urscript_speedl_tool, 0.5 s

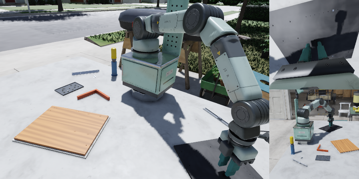R 316 482 363, 0 100 1, 22 1 -98, 26. Camera 527, 1 48 88, 100 -3 0

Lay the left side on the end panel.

speedl(in_tool([0.008, 0.006, 0.032, 0.00, 0.00, -0.02]), a=5)
rq_move(185)
